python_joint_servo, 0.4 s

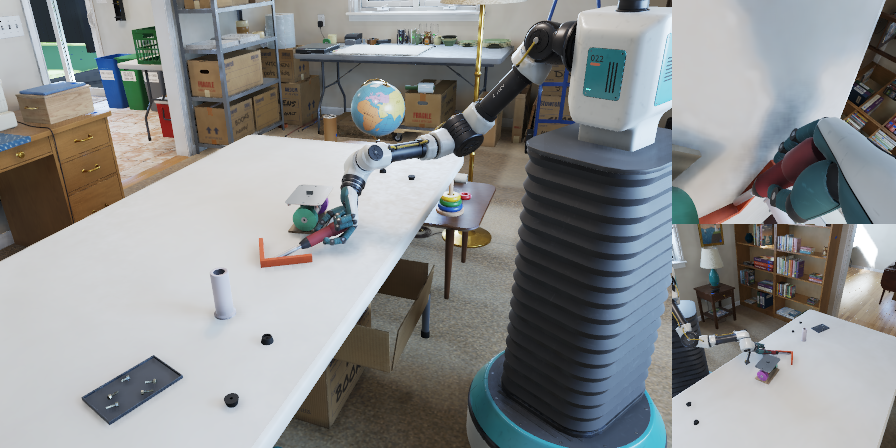R joints 14 35 79 70 -52 -157, 567 -427 46, 93 -13 -33, -9 81 -58, 23, tips 15 31 124, 24 68 125, 6 69 125, -10 43 56, -22 42 51. Torso joints 357. Base. Camera 1283 646 682, -52 -74 -43, -80 59 -4
arm.servo_j([0.240, 0.619, 1.374, 1.228, -0.913, -2.736])
arm.gripper.move(0.023)
arm.move_thumb(0.015, 0.031, 0.124)
arm.move_index(0.024, 0.068, 0.125)
arm.move_middle(0.006, 0.069, 0.125)
arm.move_ring(-0.010, 0.043, 0.056)
arm.move_little(-0.022, 0.042, 0.051)
torso.move(0.357)
base.move(0.000, 0.000, 0.000)

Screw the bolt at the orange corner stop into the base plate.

arm.servo_j([0.266, 0.614, 1.343, 1.239, -0.929, -2.759])
arm.gripper.move(0.008)
arm.move_thumb(0.015, 0.049, 0.118)
arm.move_index(0.022, 0.059, 0.122)
arm.move_middle(0.007, 0.059, 0.121)
arm.move_ring(-0.010, 0.042, 0.056)
arm.move_little(-0.021, 0.042, 0.051)
